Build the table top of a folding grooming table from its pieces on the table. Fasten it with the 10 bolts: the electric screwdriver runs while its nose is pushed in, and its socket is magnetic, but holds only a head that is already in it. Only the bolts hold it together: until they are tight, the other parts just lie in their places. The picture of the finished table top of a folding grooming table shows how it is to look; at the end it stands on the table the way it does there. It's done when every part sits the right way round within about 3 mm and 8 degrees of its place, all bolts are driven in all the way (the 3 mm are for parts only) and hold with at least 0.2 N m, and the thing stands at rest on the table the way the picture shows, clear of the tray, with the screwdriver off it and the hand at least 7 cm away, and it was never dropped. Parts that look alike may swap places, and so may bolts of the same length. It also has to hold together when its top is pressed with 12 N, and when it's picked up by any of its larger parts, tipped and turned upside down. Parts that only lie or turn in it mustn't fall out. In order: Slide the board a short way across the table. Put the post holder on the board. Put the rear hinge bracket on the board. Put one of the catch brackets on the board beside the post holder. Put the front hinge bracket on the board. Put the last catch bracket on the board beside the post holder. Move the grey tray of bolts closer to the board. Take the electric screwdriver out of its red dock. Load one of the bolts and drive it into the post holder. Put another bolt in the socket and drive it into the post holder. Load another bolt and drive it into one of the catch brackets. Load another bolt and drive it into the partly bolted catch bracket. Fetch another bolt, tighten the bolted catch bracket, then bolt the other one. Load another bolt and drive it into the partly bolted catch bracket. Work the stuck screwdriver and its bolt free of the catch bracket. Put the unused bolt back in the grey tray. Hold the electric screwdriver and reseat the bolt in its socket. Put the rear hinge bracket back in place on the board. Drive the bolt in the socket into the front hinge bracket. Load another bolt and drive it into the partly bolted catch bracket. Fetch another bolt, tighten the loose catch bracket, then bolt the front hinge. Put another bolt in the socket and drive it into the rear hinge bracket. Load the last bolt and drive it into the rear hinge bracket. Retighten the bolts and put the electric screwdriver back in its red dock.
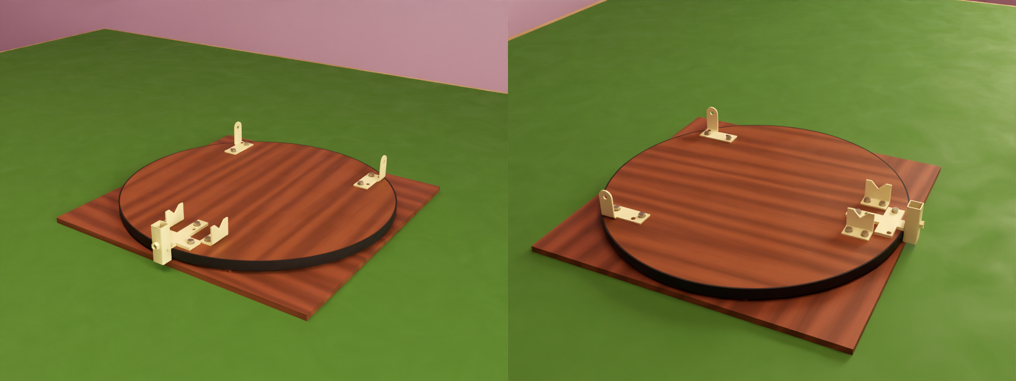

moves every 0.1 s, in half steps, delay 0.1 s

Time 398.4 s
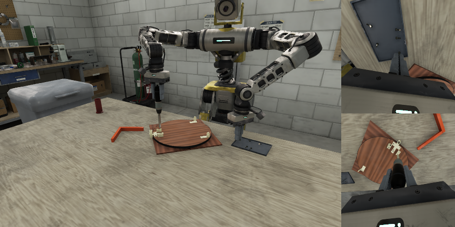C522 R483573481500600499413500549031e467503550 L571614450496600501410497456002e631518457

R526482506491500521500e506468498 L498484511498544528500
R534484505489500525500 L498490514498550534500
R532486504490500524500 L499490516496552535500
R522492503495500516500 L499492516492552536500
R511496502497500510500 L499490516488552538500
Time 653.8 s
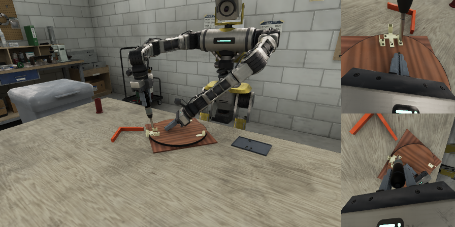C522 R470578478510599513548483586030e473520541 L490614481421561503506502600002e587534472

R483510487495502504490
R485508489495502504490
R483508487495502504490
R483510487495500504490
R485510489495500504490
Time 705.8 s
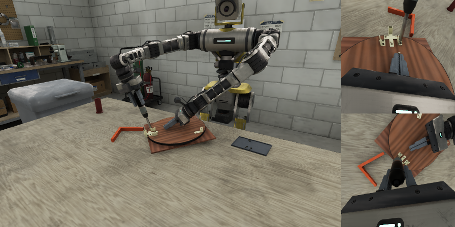C522 R460580480532595504590471469031e472523543 L489612481420560504506501600002e588534472

hold
hold
hold
hold
hold
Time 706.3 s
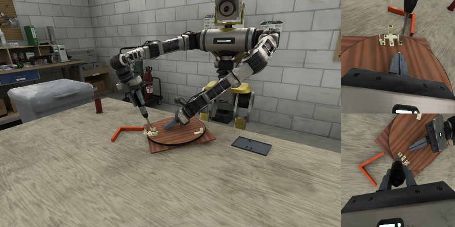C522 R460580480532595505590471469031e472523542 L489612481420560504506501600002e588534472

hold
hold
hold
hold
R494510502494502492500
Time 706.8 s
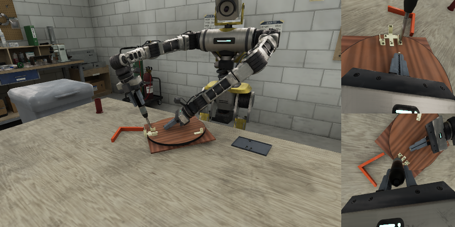C522 R461580480532594505590471469031e473523542 L489612481420560504506501600002e588534472

R494510499495500494500
R497508500495500496500
R498508501498500497500
R502508499498500497500
R500508500499500496500
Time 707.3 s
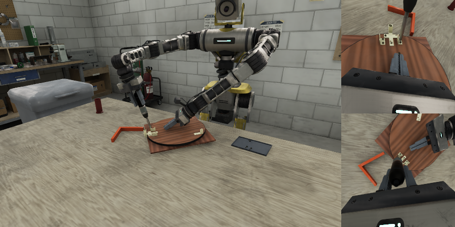C522 R461580480529595505592474469030e472523543 L489613481420560504506501600002e588534472

R502506499500500497500
R502506496500500500500
R502506496499498498500
R499506496499500498500
R501506494498500501500
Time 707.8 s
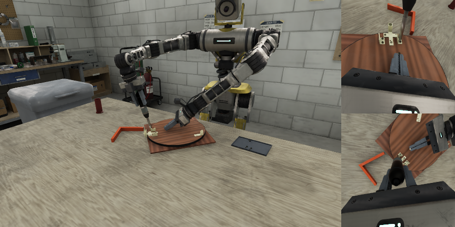C522 R463579479526596508593478470030e473522541 L489614481421561504506501600002e587534472

R501504494500498503500
R501502494
R499502496497500502500
R498504497
hold
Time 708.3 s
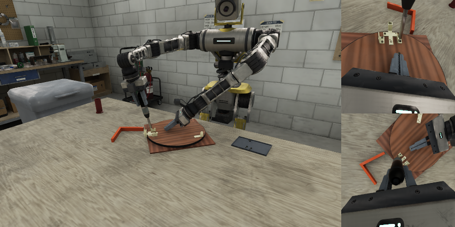C522 R464579478522597511594482470030e474522540 L489614481421562504506501600002e587534472

hold
R498504497
hold
R499504498497500500500
hold
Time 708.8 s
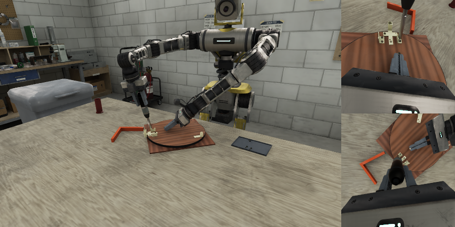C522 R464579478522597511594482470030e474522540 L489614481421562505506501600002e587534472

hold
hold
hold
hold
hold
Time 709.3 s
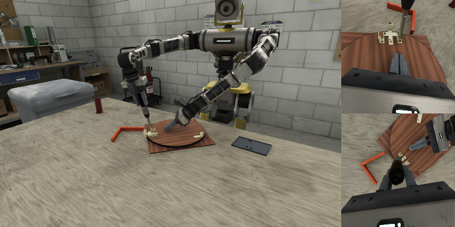C522 R464579478521597511594483470030e474522540 L489614481421562504506501600002e587534472

hold
hold
hold
hold
R498506497
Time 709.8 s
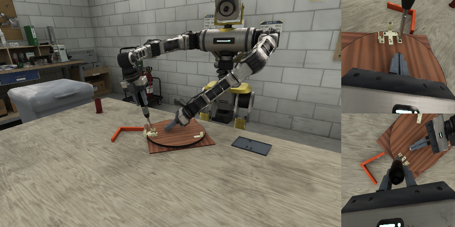C522 R464579478522597511594482470030e474522540 L489614481421562504506501600002e587534472

R498504497
hold
hold
hold
hold
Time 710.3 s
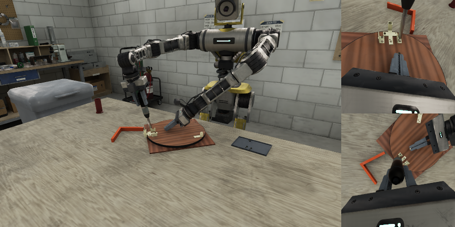C522 R464579478521597511594483470030e474521540 L489614481421562505506501600002e587534472

hold
hold
hold
hold
hold
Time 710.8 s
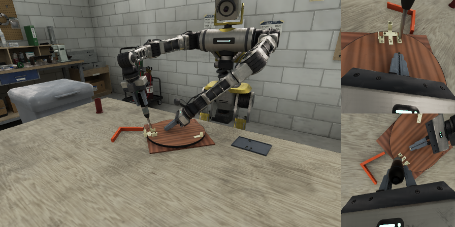C522 R464579478521597512594483470030e474521540 L489614481421562504506501600002e587534472

hold
hold
hold
hold
R499506498
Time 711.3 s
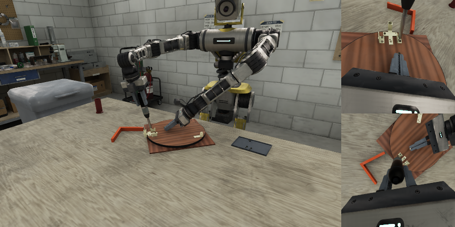C522 R464579478522597511594483470029e474521540 L489614481421562505506501600002e587534472

hold
hold
hold
R497504500
hold
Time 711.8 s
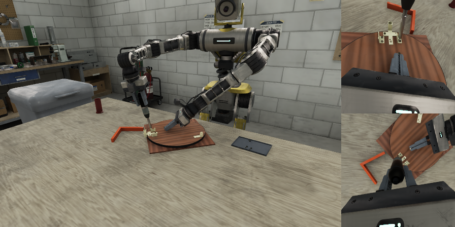C522 R464579478521597511594483470030e474521540 L489614481421562504506501600002e587534472

hold
hold
hold
hold
hold
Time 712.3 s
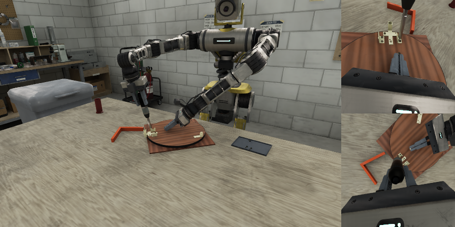C522 R464579478522597512594483470030e474521540 L489614481421562504506501600002e587534472

hold
hold
hold
hold
R498506497494500499509
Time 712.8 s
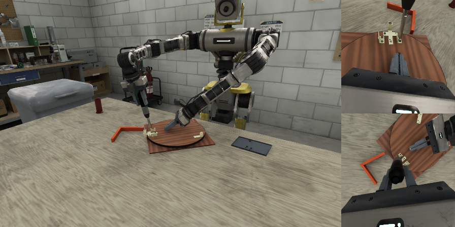C522 R464579478522597512594483470030e474521540 L489614481421562504506501600002e587534472

hold
hold
R496506501499500498509
R497506502500500500509
R500500500500500500509 L500502500
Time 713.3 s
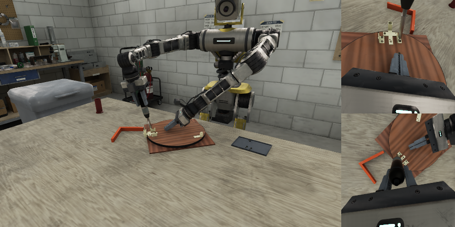C522 R464579477522597509594481470031e474522540 L489614481421562505506501600002e587534472

R498500501500500500509
hold
hold
hold
hold
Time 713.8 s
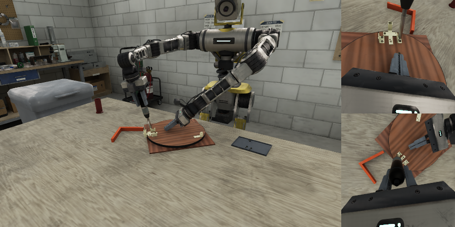C522 R464579477522597510594482470031e474522540 L489614481421562504506501600002e587534472

R498500501500500500490
hold
hold
hold
hold
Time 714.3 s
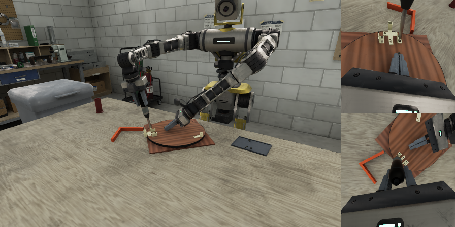C522 R464579477522597510594482470031e474522540 L489614481421562504506501600002e587534472

hold
hold
R497500500
hold
hold
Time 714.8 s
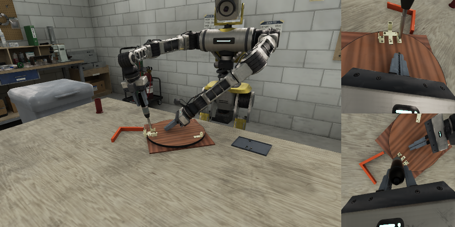C522 R465579477522597511594482470031e474522540 L489614481421562504506501600002e587534472

hold
hold
hold
hold
hold
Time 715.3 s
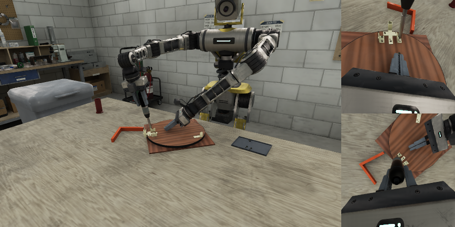C522 R465579477522597511594482470031e474522540 L489614481421562504506501600002e587534472

R496500498
L497502500
hold
hold
hold
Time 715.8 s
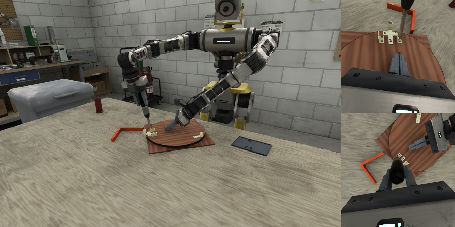C522 R465579477522597511594482470031e474522540 L489614481421562504506501600002e587534472

hold
R496500498496500501509
hold
hold
R496500501
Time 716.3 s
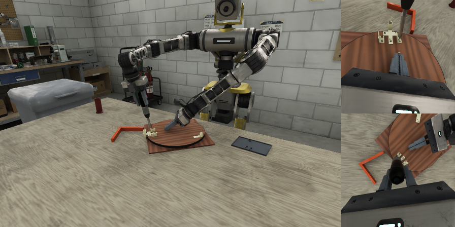C522 R465579477521597510594482470030e474522540 L489614481421562505506501600002e587534472

R492502503
R498502504
R502500499500500500500 L500500500
hold
R501500502500500500497
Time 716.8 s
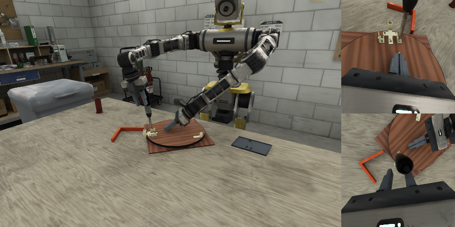C522 R464579476522597508593482470030e473522540 L489614481421562504506501600002e587534472

R501500502500498500496
hold
R501500502500500500474
hold
R498502501
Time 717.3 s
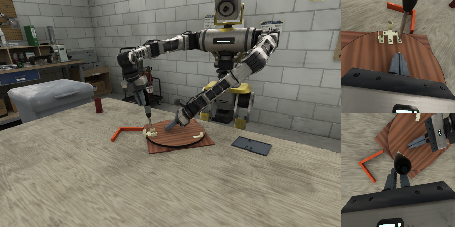C522 R464579476522597508594481470000e473521541 L489614481421562504506501600002e587534472

hold
hold
hold
hold
hold
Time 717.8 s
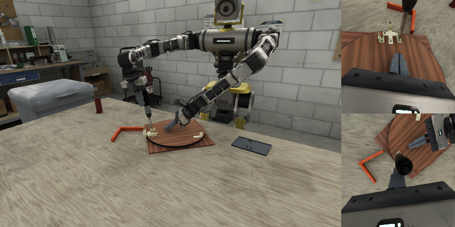C522 R464579477522597508594482470000e473522541 L489614481422562504506501600002e587534472

hold
hold
hold
hold
hold
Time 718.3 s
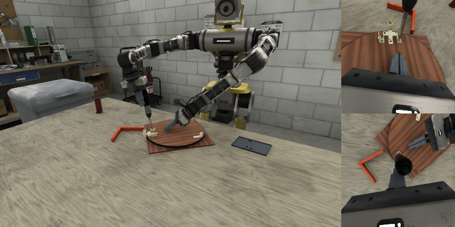C522 R464579476522597508594482470000e473522541 L489614481422562504506501600002e587534472

hold
hold
hold
hold
hold
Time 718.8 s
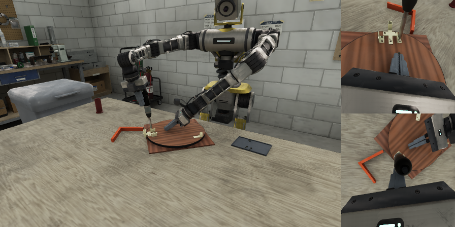C522 R464579476522597508594482470000e473522541 L489614481421562504506501600002e587534472

hold
hold
hold
hold
hold
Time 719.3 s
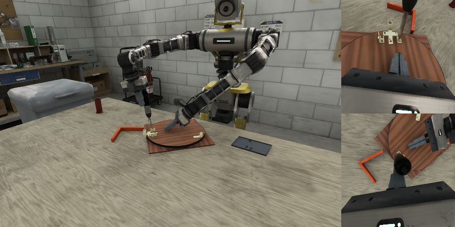C522 R464579476522597508594482470000e473522541 L489614481421562504506501600002e587534472

hold
hold
hold
hold
hold
